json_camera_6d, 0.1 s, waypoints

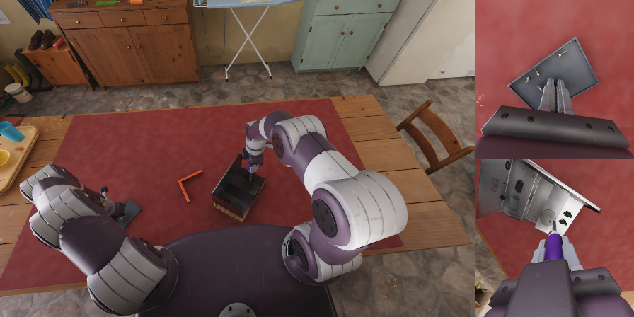R 62 29 855, -1 54 84, -17 -83 53, 31. L -530 267 937, -1 49 87, 97 -19 12, 7. Base. Camera 1710, 0 -54 -84
{"right": {"position": [0.062, 0.029, 0.855], "rotation": [-0.986, 0.136, -0.094, -0.165, -0.832, 0.530], "gripper": 0.031}, "left": {"position": [-0.530, 0.267, 0.937], "rotation": [-0.225, -0.852, 0.472, 0.974, -0.190, 0.120], "gripper": 0.007}, "base": [0.000, 0.000, 0.000]}

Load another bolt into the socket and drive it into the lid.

{"right": {"position": [0.062, 0.028, 0.855], "rotation": [-0.986, 0.136, -0.094, -0.165, -0.832, 0.530], "gripper": 0.021}, "left": {"position": [-0.530, 0.259, 0.941], "rotation": [-0.226, -0.853, 0.471, 0.974, -0.195, 0.114], "gripper": 0.007}, "base": [0.000, 0.000, 0.000]}
